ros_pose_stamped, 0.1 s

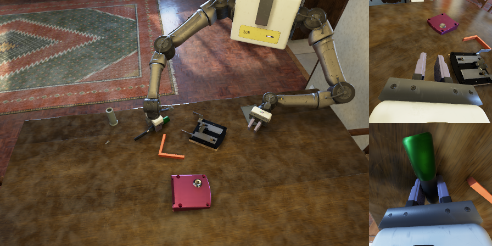R 602 -395 14, -5 2 -100, 50 87 -1, 29. L 526 104 131, 93 -25 -29, -26 -97 0, 22. Base. Camera 1345 79 1095, -59 -24 -77, -36 93 -1
right_pose: {position: {x: 0.6022, y: -0.3950, z: 0.0139}, orientation: {x: -0.258, y: -0.966, z: -0.002, w: 0.027}}
right_gripper: {position: 0.0290}
left_pose: {position: {x: 0.5262, y: 0.1039, z: 0.1308}, orientation: {x: 0.796, y: -0.105, z: 0.591, w: 0.077}}
left_gripper: {position: 0.0216}
base: {forward: 0.0000, left: 0.0000, turn_left: 0.000}

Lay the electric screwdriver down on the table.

right_pose: {position: {x: 0.6021, y: -0.3950, z: 0.0129}, orientation: {x: -0.258, y: -0.966, z: -0.004, w: 0.024}}
right_gripper: {position: 0.0500}
left_pose: {position: {x: 0.5266, y: 0.1043, z: 0.1310}, orientation: {x: 0.796, y: -0.105, z: 0.591, w: 0.077}}
base: {forward: -0.0001, left: -0.0001, turn_left: 0.000}
